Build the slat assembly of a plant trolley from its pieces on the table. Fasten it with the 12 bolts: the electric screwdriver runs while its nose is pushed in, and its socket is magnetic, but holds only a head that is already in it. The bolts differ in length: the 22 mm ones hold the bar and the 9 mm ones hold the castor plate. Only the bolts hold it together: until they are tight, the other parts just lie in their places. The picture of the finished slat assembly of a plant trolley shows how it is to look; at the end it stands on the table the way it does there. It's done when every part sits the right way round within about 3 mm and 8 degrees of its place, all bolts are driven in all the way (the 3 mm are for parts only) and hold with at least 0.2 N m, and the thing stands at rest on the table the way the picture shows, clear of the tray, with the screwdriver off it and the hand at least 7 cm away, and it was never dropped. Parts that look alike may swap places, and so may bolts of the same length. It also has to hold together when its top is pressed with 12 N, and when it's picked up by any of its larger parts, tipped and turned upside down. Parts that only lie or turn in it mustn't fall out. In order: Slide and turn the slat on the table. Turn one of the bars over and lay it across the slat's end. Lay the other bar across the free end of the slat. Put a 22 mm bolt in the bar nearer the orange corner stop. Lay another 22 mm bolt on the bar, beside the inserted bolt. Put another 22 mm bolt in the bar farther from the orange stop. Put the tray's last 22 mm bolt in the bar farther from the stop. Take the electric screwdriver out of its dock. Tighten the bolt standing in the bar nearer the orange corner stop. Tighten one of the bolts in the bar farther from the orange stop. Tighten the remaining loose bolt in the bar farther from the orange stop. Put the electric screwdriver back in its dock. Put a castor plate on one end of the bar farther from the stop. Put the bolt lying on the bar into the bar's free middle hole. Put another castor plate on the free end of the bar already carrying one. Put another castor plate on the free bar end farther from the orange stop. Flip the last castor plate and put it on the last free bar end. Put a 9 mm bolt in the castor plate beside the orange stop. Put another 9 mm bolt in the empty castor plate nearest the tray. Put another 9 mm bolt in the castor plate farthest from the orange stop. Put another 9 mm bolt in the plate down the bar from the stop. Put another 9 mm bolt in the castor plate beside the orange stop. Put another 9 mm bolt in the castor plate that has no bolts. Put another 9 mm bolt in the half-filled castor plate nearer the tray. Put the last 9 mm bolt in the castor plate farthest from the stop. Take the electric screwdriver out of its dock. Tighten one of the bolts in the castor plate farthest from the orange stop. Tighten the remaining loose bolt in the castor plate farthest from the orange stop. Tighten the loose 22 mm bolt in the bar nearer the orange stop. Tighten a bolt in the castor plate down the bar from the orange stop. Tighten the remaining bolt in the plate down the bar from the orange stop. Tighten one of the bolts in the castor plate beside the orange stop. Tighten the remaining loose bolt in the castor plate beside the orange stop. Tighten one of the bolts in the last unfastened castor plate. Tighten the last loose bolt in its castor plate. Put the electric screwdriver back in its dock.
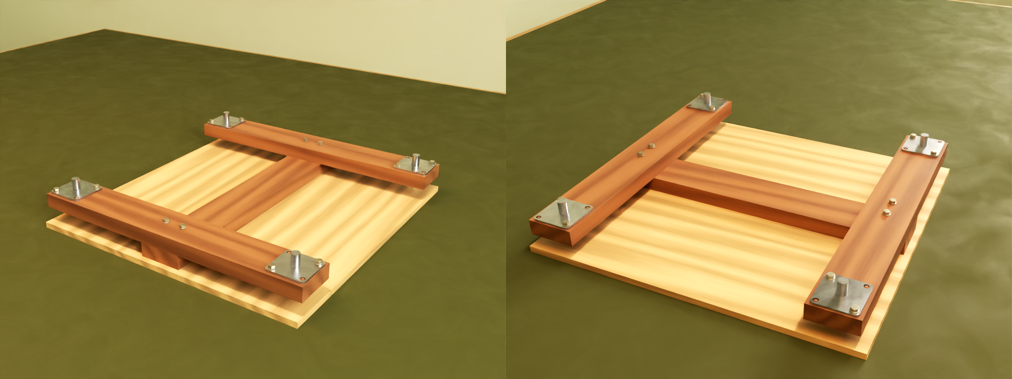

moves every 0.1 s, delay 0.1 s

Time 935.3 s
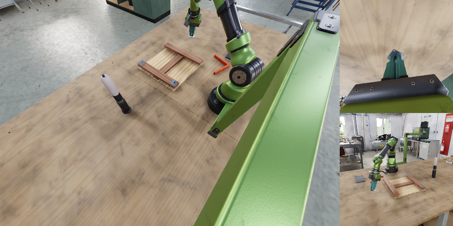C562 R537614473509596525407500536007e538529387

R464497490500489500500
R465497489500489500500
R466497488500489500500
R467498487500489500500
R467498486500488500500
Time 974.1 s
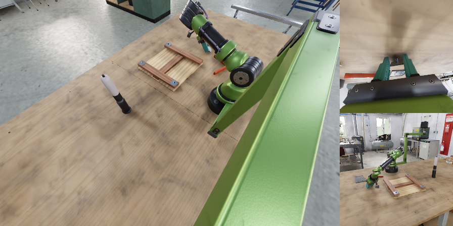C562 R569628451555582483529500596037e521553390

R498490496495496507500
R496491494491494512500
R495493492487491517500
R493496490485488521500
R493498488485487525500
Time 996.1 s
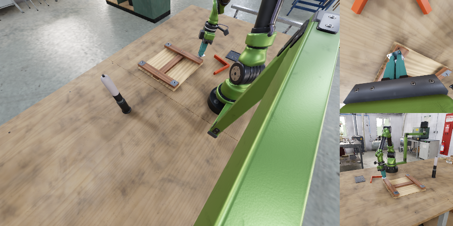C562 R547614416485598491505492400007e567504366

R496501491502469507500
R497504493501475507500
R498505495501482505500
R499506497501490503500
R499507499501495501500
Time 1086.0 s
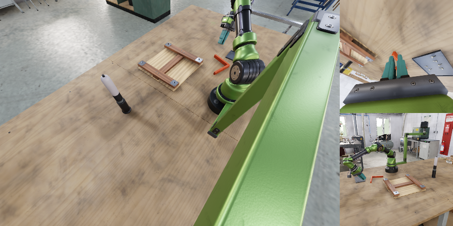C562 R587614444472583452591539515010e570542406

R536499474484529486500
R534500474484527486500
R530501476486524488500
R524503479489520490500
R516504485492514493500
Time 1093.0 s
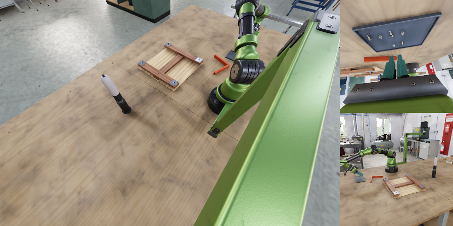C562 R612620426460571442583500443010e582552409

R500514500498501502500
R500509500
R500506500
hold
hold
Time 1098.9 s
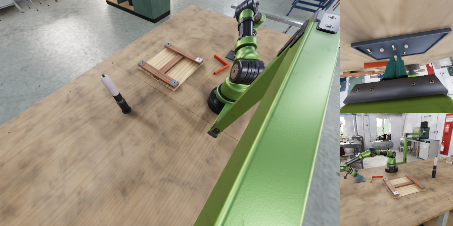C562 R611625426459568440583501444006e584556411

R472489517510485506500
R464491520512481508500
R458496521513478510500
R454499521514477510500
R452498519514476510500
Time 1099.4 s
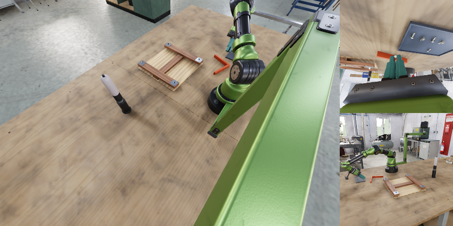C562 R595620435468575442594521474006e573549409

R452497517514476511500
R452498515513476511500
R451498513512476511500
R450497510511476511500
R449496507511476512500
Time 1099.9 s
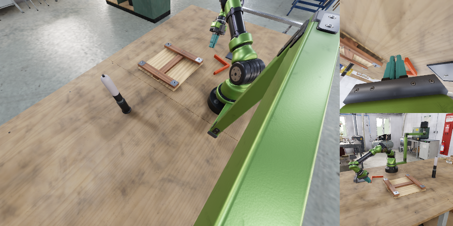C562 R568620444477583449588540525006e558543405

R448496503511476512500
R448496500511477511500
R448496497510477511500
R449497495509476512500e487489488
R449497493509476512500
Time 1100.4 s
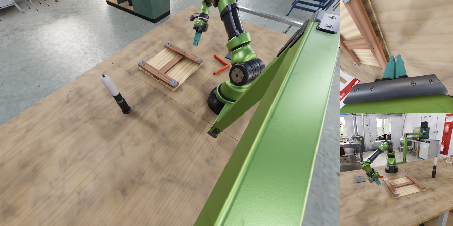C562 R540617446480588457556547568006e547538399

R449497490509477512500
R449497488509477512500
R450498486509477511500
R451497483509477511500
R452496480508477512500
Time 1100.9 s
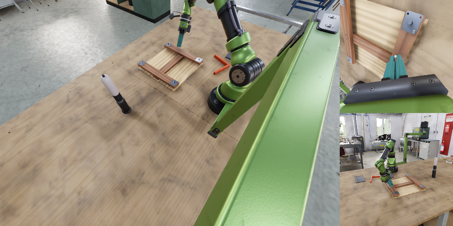C562 R512616440479590462509540591006e540533392

R453497479507477512500
R454497477507477512500
R455496474507477512500
R457495471507478512500
R458496468507478512500
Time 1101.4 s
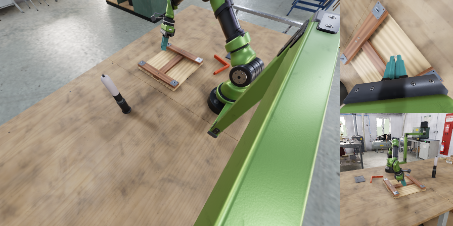C562 R486614427475590465461524589006e534530385

R460498467506479512500
R465501469505481511500
R472504475505484509500
R480507481504489506500
R488509487502493504500
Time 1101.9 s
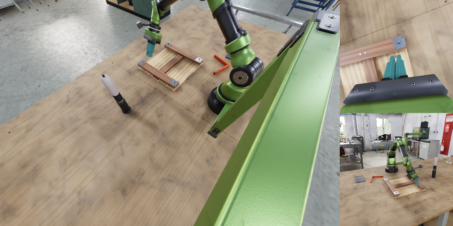C562 R466614411469588464428503569006e529528380

R494509494
R498507499500499501500
R500504501
hold
hold
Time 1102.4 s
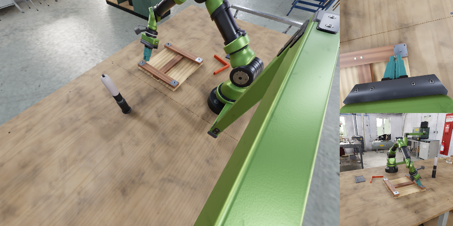C562 R462618408468588464423498564006e528530380

hold
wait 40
R499502499
R498503499
R498503499
R499503499
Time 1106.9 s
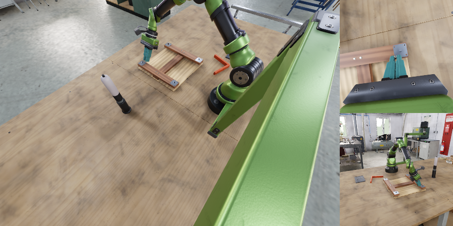C562 R462619408468588464423499564006e528530380

R499503500
R499503500
R499502499
R500502499
R501502500
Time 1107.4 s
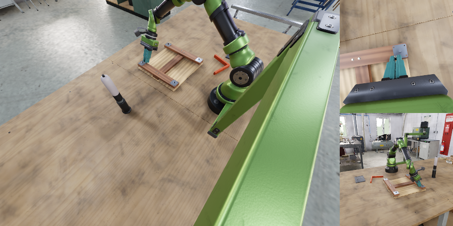C562 R462620407468588464423498564006e527531380

hold
R501502501
hold
R500503501
hold
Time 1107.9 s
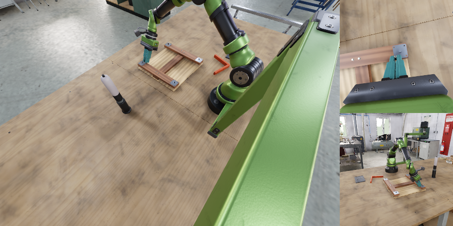C562 R462620407468587463423498564006e527531380

R500504500
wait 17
R501503500
R502502500
hold
R502502501
hold
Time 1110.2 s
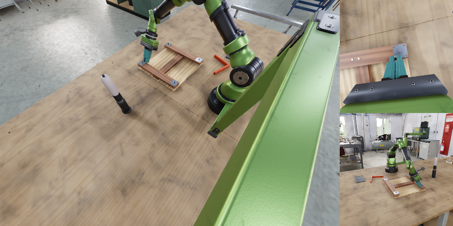C562 R462620407468587464423498564006e527531380

R502502501
hold
R501501500
hold
R500501500
hold
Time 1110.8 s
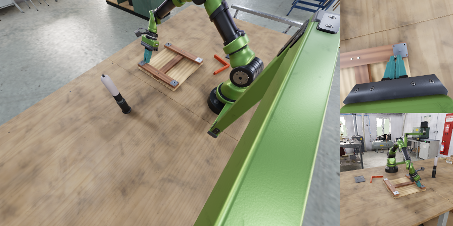C562 R462621408468588464423498564006e527531380

hold
hold
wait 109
R500501500
R500501500500500500515
R500501500500500500504
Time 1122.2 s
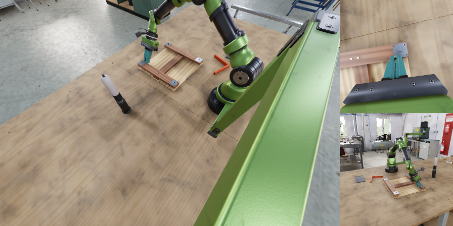C562 R462621408468588464423499564006e527531381

R501500500
R501497500
R502493501
R508490504502500500500
R515489508504500501500
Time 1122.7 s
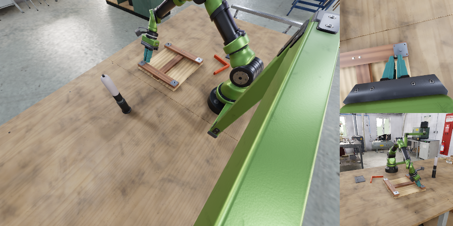C562 R463620408468588464423498564010e528530380

R525491512505501503500
R534493516507501504500
R541496519509501503500
R545499521511501503500
R548499520511501503500
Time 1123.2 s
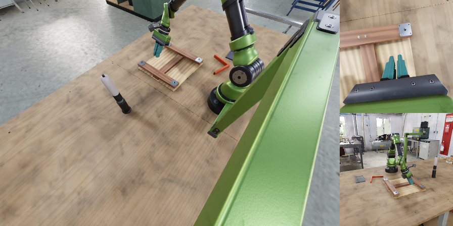C562 R480616416463590477424485564010e538521378

R549499518512502502500
R549500516512502501500
R550501514512501500500
R550501512513501499500
R550500510513501498500
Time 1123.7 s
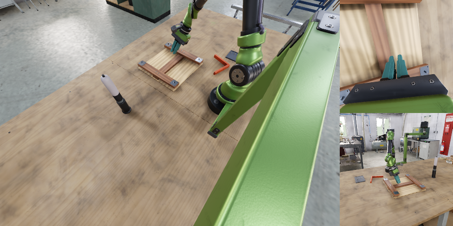C562 R507616425459591499427468560010e552511374

R551499509513501497500
R553499509514501496500
R554498509514501495500
R553498509514502493500
R553499509513502491500
